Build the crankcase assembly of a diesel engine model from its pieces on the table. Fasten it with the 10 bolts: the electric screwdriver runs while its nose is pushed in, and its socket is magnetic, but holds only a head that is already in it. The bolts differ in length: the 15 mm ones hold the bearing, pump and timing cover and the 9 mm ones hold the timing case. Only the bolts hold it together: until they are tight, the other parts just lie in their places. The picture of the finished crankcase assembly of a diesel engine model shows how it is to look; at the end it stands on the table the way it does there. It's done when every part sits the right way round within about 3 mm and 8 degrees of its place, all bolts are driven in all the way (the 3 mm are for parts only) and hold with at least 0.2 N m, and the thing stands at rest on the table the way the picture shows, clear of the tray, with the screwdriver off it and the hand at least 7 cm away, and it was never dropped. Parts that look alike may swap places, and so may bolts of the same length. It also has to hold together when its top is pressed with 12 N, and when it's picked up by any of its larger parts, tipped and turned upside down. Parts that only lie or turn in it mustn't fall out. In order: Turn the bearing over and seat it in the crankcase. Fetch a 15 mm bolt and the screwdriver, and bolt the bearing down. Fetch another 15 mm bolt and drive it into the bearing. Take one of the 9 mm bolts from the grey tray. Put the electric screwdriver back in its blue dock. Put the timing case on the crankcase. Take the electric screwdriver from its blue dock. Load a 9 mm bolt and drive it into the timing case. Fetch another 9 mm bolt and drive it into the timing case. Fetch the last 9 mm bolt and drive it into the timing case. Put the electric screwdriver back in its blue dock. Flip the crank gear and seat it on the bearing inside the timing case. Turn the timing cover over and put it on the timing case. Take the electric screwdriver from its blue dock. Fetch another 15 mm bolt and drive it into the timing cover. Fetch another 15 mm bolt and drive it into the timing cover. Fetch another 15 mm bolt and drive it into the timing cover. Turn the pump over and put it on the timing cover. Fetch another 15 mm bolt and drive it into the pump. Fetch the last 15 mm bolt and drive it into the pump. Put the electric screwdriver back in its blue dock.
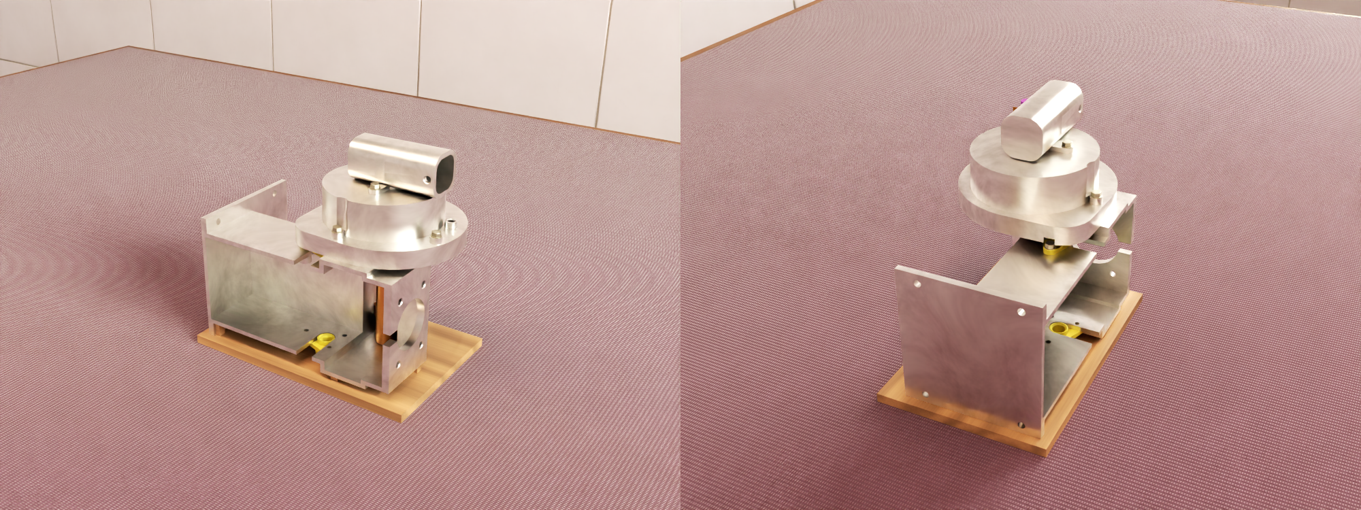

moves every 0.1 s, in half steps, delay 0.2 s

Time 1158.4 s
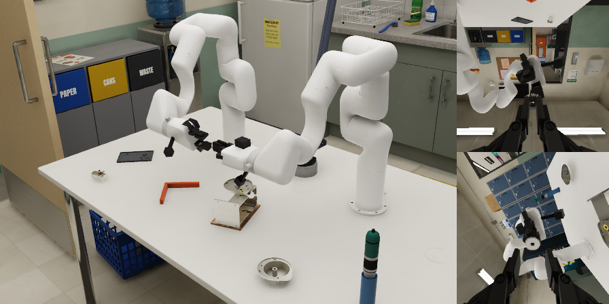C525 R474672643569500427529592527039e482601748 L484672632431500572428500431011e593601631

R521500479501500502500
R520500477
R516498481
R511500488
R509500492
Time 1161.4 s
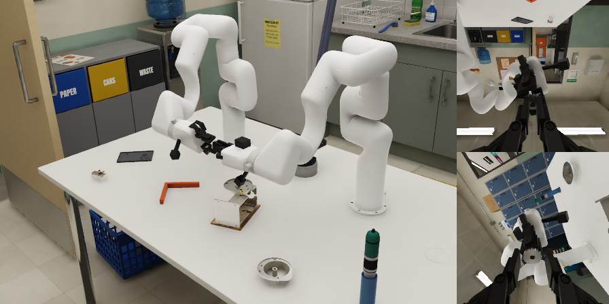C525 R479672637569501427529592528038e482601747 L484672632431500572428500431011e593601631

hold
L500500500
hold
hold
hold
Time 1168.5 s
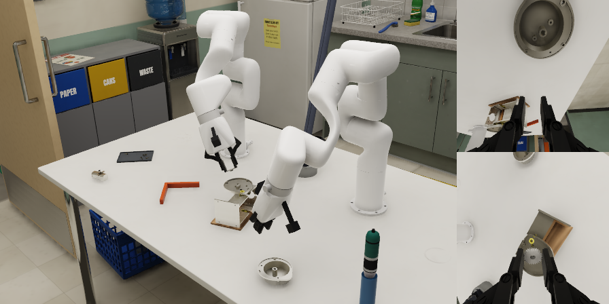C525 R493695638529591471405526484029e495599749 L516710565480596521422497438024e589603623

R528532492523450539500 L517546456477502480500
R519536494521460530500 L509538477487502488500
R515534495515474521500 L503526492
R507532499509486511500 L501514502
R503524500 L500506503
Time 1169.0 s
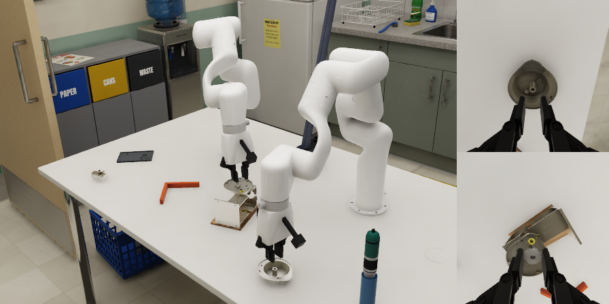C525 R501704636503600497416501446029e488604735 L522721552500600500420500440024e582607620

R501514502
hold
R500502500
hold
hold
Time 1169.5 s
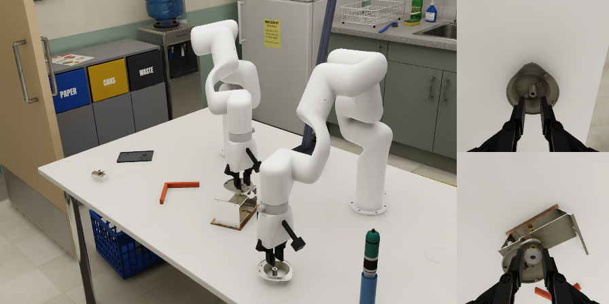C525 R502708636500600500418500443029e487605732 L522723552500600500420500440024e582607620

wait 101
R500504500 L500502500
R500508500 L500504500
R500512500 L500514500
R500512500498500501500 L500524500500498500500
R498512501 L501532502
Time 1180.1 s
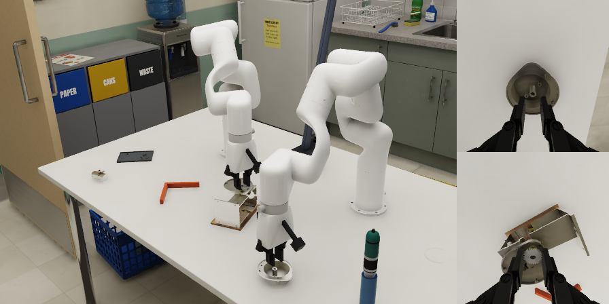C525 R502709636501600500418500443029e486605732 L522724552500600500420500440024e581607619

R498512501 L500532500
R499508498 L500528500
L500524500
R500504500 L500512500
L500506500
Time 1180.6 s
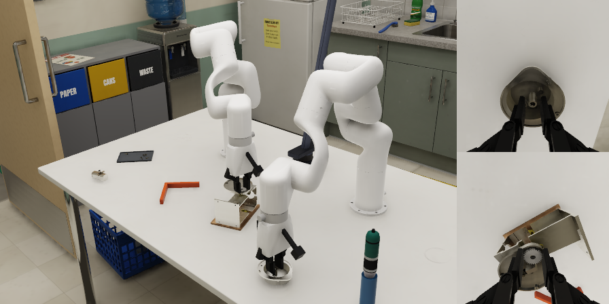C525 R501712636500600499418500443029e486605731 L522731552500600500421500439024e578610617

hold
hold
hold
hold
hold
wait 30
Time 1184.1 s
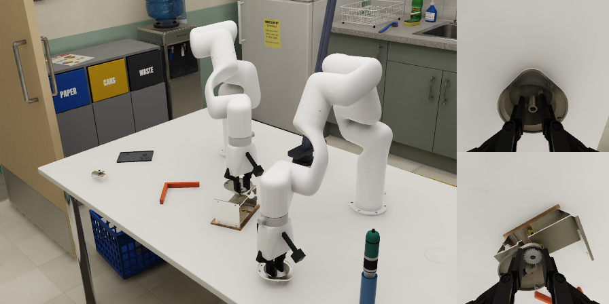C525 R501712636500600499418500443029e486605731 L522732552500600500421500439024e578610617

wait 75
R501504502
hold
hold
hold
hold
hold
hold
hold
hold
R501504502500500500514
R501504502500500500509
hold
hold
hold
hold
hold
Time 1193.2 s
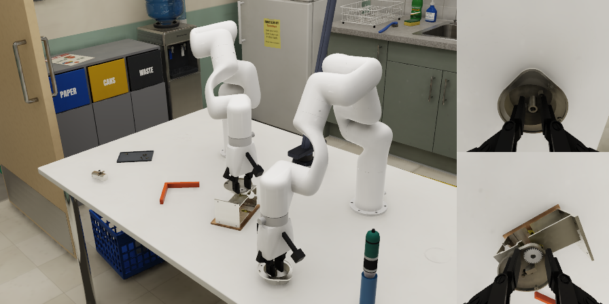C525 R501712636500600499418500443038e486605731 L522732552500600500421500439024e578610617

hold
hold
hold
hold
hold
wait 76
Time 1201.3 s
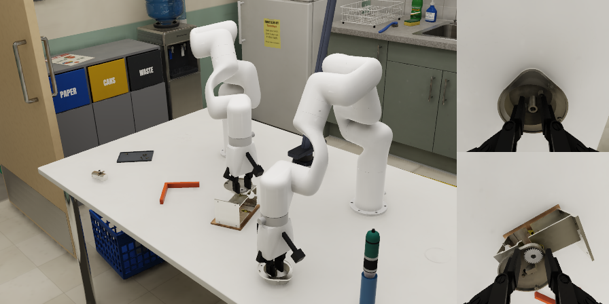C525 R501712636500600499418500443038e486605731 L522732552500600500421500439024e578610617

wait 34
L500500500500500500476
hold
hold
hold
hold
hold
hold
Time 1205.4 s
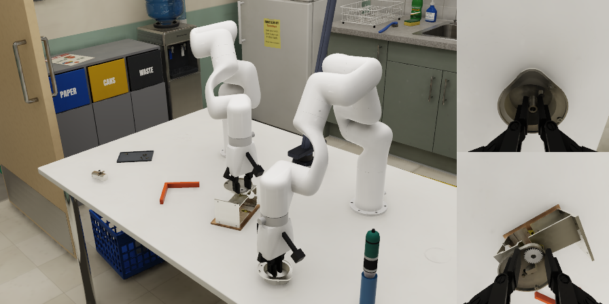C525 R501712636500600499418500443038e486605731 L522732552500600500421500439013e578610617

hold
hold
hold
hold
hold
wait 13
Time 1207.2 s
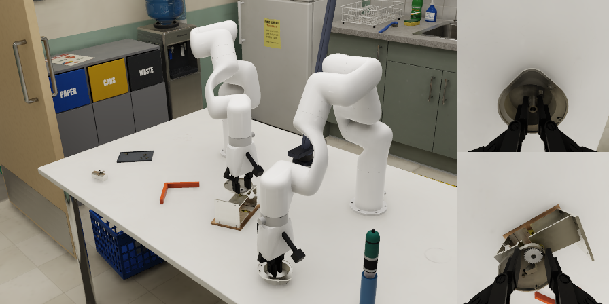C525 R501712636500600499418500443038e486605731 L522732552500600500421500439013e578610617

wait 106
R500500500
R500498500 L500496500
R498490501 L500488503501502502500
R496474501499502498500 L495470507503502503500
R491460502492510491540 L489454520508504509500
R482456507484522482540 L478444542517510517500
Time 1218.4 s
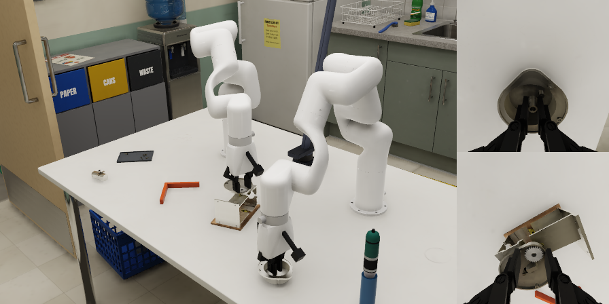C525 R501708636501600498417500444038e487605733 L521728553498600501420499440013e579609618

R472456514477532470540 L470442566525516526500
R465458517473542460540 L459440581530520535500
R456464519472546453540 L457442588531520539500
R453464519474548448532 L455442589532520541500
R450462519476546444500 L454438590532520543500
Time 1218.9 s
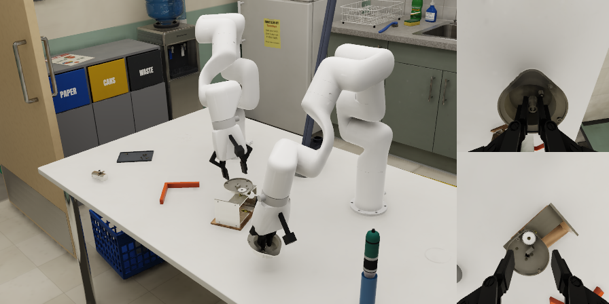C525 R493698640527592473406519472070e495599749 L513713572474593526413489451013e589603623

R452460518477544440500 L454438590531520545500
R455462518480540438500 L455438589529518546500
R455460518485536434500 L456440593528518547500
R456460519487530432500 L458440592526516549500
R455460518490526430500 L460440588526514549500
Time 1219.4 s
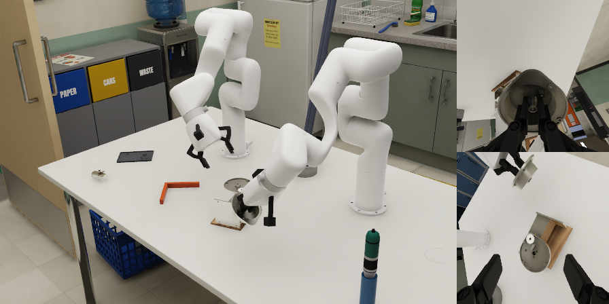C525 R481687645554562443424564498089e499598757 L501698595449568553415466461013e595601628

R452460521490524427500 L457438590528512550500
R452458521491518426500 L457438590526510552500
R455460518494514429500 L458438589523508551500
R461464516495508430500 L458438589523506551500
R475470508496504443500 L461440581521504548500
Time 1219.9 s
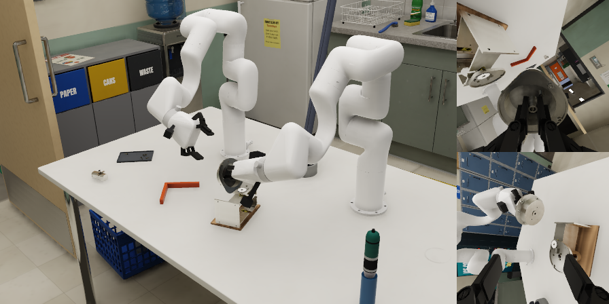C525 R469677650567519428475597502089e489599753 L490682618433528569431440458013e596600630

R495484494496500461500 L468450567520504541500
R513490481497498479500 L478464551515502529500
R523498478 L487482527509500516500
R518498481 L495492512504500507500
R514502488
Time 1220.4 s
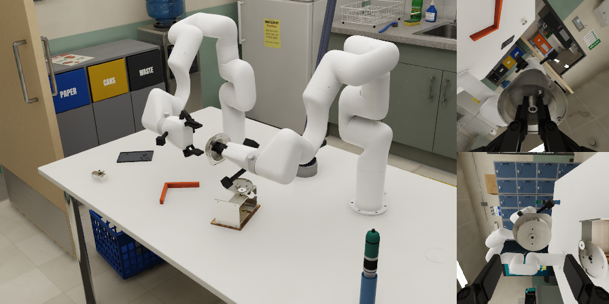C525 R470673647569500428500600500089e481601749 L484672632431501572448430452013e594601630

hold
L500500500
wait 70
R502500499
R505500496
R512500490
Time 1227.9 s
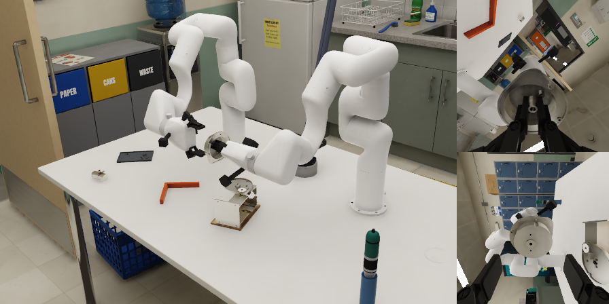C525 R471673646569500427500600500089e481601748 L484672632431501572448430451013e593601630

R518502484
R520502480
R520500477499502498500
R522500476
R523502478
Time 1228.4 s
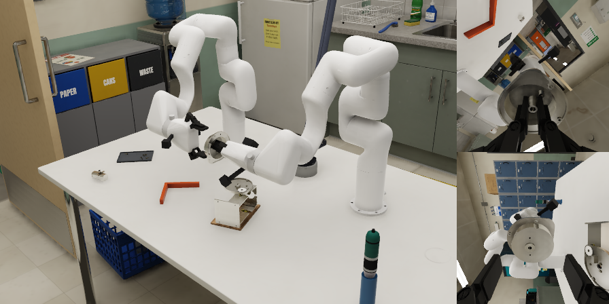C525 R475673641569500427500600499089e481601747 L484672632431501572448430451013e593601630

R521502479
R523500480
R517500483
R512500487
R508500493
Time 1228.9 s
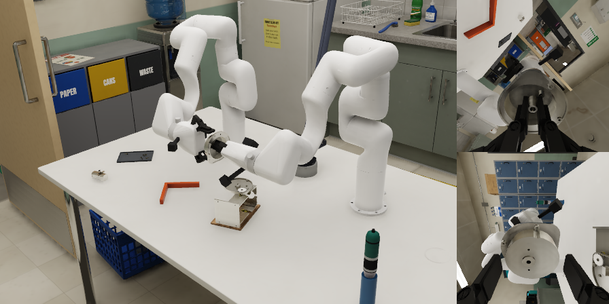C525 R480674636569499427500600499089e481601745 L484672632431501572448430451013e593601630

hold
hold
hold
R499500498
hold
hold
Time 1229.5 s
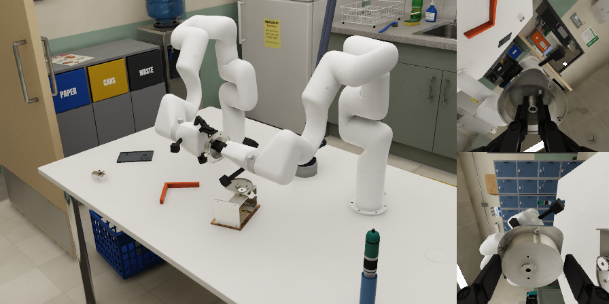C525 R481674635569499427500600499089e481601745 L484672632431501572448430451013e593601630

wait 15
R500500500500500500460
R500500500500500500460
R500500500500500500460
R500500500500500500460
R500500500500500500490
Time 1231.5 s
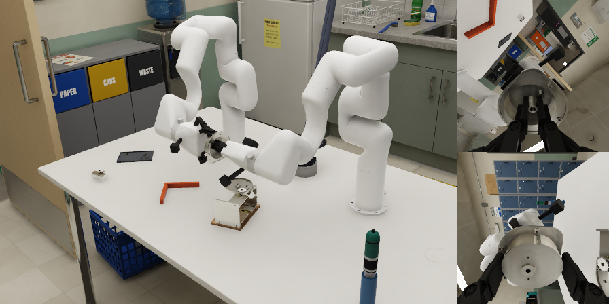C525 R481674635569499427500600499078e481601745 L484673632431501572448430451013e593601630

R500500500500500500490
R500500500500500500490
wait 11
L500500500501500502515
L500500500501500502511
hold
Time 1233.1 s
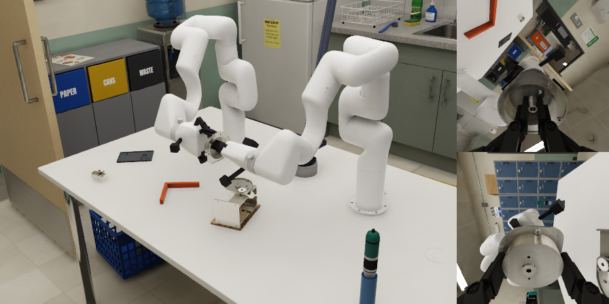C525 R481674635569499427500600499078e481601745 L484672632431500572448430451013e593601630

hold
L500500500
hold
hold
hold
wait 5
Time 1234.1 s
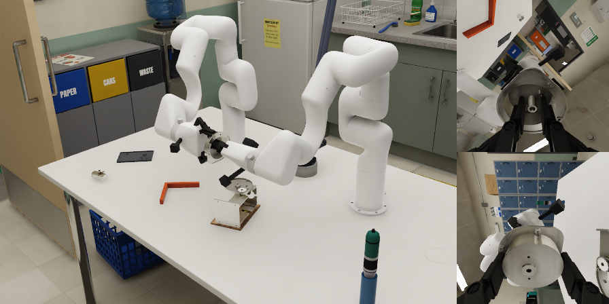C525 R481674635569499427500600499078e481601745 L484672632431500572449430451024e593601630

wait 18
R498500501 L502500499
R495500507 L506500495
R485500516 L515500484
R475500527500500503500 L525500473497500500536
R471504533499500508500 L538500459494500500500
R476508531499498520500 L546498450490502498500
R491516523497496539500 L556498433480502496500
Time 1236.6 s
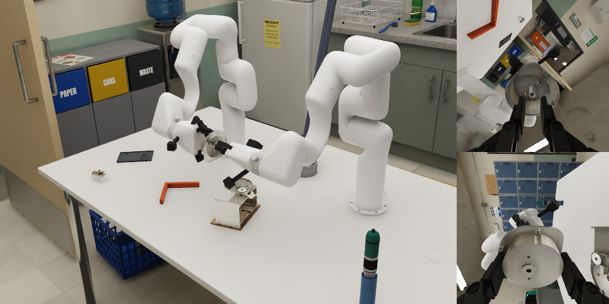C525 R477674640568501427498600499078e482601747 L489672627431501572449429452029e595600630

R510522512496492556500 L559496428469504495500
R525526505495488568500 L564496415462504493500
R527528501496484575500 L564498415459504493500
R527528501497480576500 L566496417458506491500
R527528501497474576500 L569496414457508490500
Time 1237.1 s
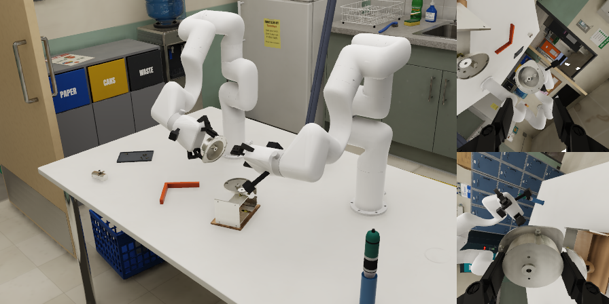C525 R479680643566532432450586493078e492599754 L505672607433523570445421473060e602599633

R527528501497468574500 L569496414457510490500
R527528501500464571500 L570498416460512490500
R527528501504460568500 L569496414460514490500
R527530501508456567500 L570496410458514488500
R525528502510452563500 L567498416460516487500
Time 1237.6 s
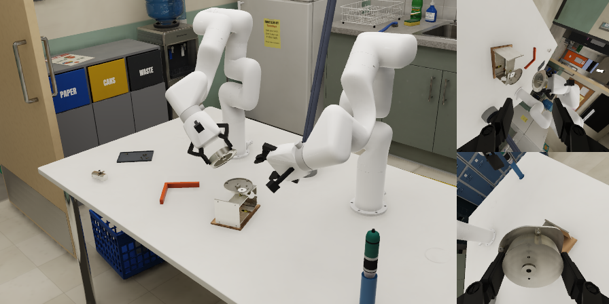C525 R486688643549571450413539470078e500598758 L523671585441553561438422508060e606599634

R527528503511450559500 L567498416461516486500
R530528504516444555500 L569498411461518486500
R528528502520444551500 L570498413461520486500
R527528503525442547500 L569498414463520485500
R525528505525444542500 L569496414464520483500
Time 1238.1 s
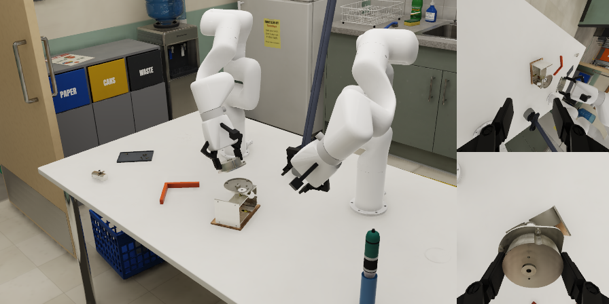C525 R494696644520596481430500429078e499599754 L543671561458579544434440545060e605599631

R520530504522454534500 L569496414466520482500
R515532503519464526500 L570496410465522480500
R507532502512480514500 L569496411466522479500
R503526500505490506500 L569498414467524481500
R501518502 L567498416469524479500
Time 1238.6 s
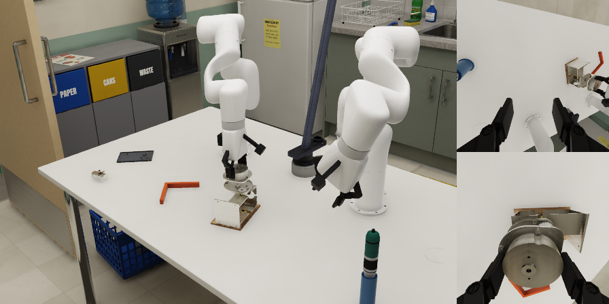C525 R498703644501600500456500410078e491601743 L559669540476594525437465570060e603600626

L567498416470524478500
R500502500 L558500423473522478500
L555504432476518481500
L538510452483512486500
L522518473491508492500
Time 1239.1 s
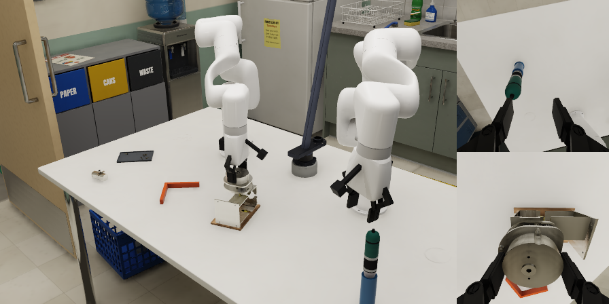C525 R498706645500600500458500409078e490601741 L577669518497600503450496587060e602602621

L505514490
L500510497
L497502500499500498500
hold
L498500501
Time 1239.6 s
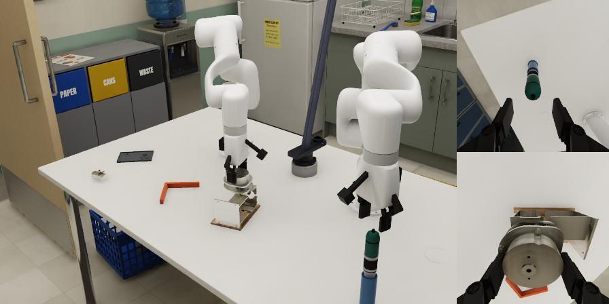C525 R498706645500600500458500409078e490601741 L578672516500600500452500588060e602602620

L500500500
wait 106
R500502500 L500504500
R500506500 L500508500
R500512500e486502493 L500522500
R500516500 L500536500
R498516501 L500550500
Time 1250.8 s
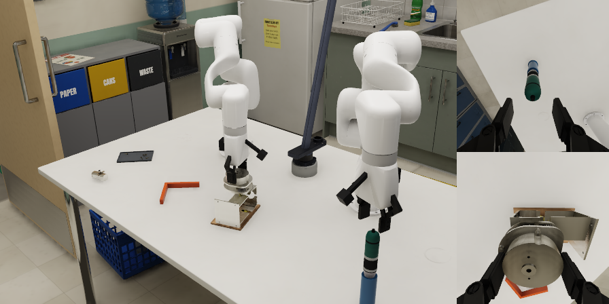C525 R498707645500600500458500409078e489601741 L578674516500600500452500588060e601602620

R500512500 L500552500
R499506498 L500550500
R499504498 L500544500
L500536500
R499502498 L501526502
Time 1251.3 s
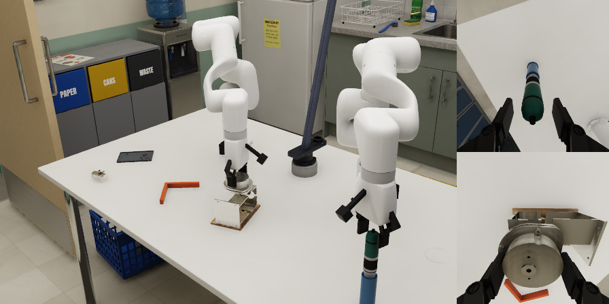C525 R498710645500600500458500409078e488602739 L578685516500600500452500588060e600603618

R500502500 L500516500
L500508500
R501500502 L500504500
hold
R500502500
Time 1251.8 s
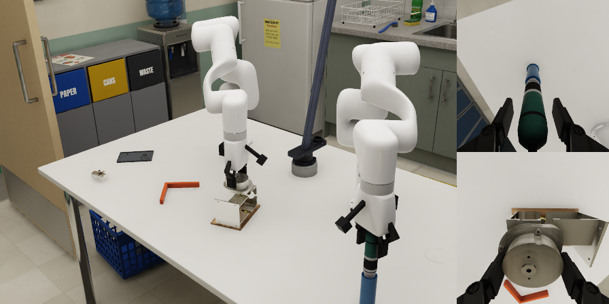C525 R497710644500600500458500409078e487602739 L578690516500600500452500588060e600603617

R500502500
hold
hold
hold
hold
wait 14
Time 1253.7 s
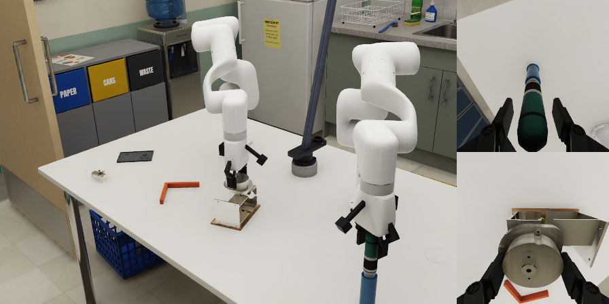C525 R497710645500600500458500409078e487602739 L578691516500600500452500588060e600603617

hold
hold
hold
hold
hold
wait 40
